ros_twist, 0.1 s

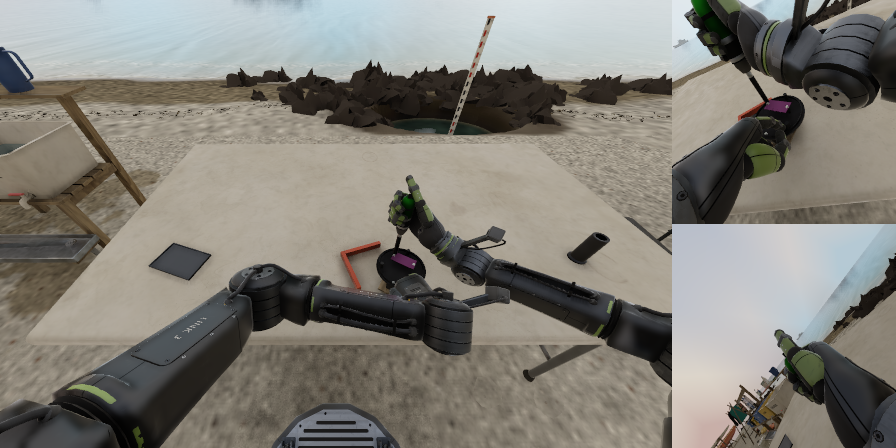R 489 -107 253, -2 97 22, 97 -3 22, 0, tips 66 95 80, 22 47 82, 6 36 68, -11 34 66, -28 43 73. L 357 -193 69, 6 -25 -97, -97 -26 1, 0, tips 32 -78 94, 29 -110 121, 6 -40 64, -10 -38 59, -22 -38 55. Base. Head 0 45. Camera 104 -3 592, 71 0 -71, 0 -100 0

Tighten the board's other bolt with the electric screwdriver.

right_twist: {linear: {x: 0.000, y: 0.000, z: 0.000}, angular: {x: 0.00, y: 0.00, z: 0.00}}
right_gripper: {position: 0.000}
right_thumb: {thumb_x: 0.000, thumb_y: 0.000, thumb_z: 0.000}
right_index: {index_x: 0.000, index_y: 0.000, index_z: 0.000}
right_middle: {middle_x: 0.000, middle_y: 0.000, middle_z: 0.000}
right_ring: {ring_x: 0.000, ring_y: 0.000, ring_z: 0.000}
right_little: {little_x: 0.000, little_y: 0.000, little_z: 0.000}
left_twist: {linear: {x: 0.000, y: 0.000, z: 0.000}, angular: {x: 0.00, y: 0.00, z: 0.00}}
left_gripper: {position: 0.001}
left_thumb: {thumb_x: 0.000, thumb_y: 0.000, thumb_z: 0.000}
left_index: {index_x: 0.000, index_y: 0.000, index_z: 0.000}
left_middle: {middle_x: 0.000, middle_y: 0.000, middle_z: 0.000}
left_ring: {ring_x: 0.000, ring_y: 0.000, ring_z: 0.000}
left_little: {little_x: 0.000, little_y: 0.000, little_z: 0.000}
cmd_vel: {linear: {x: 0.000, y: 0.000}, angular: {z: 0.00}}
head: {pan: 0.00, tilt: 0.00}
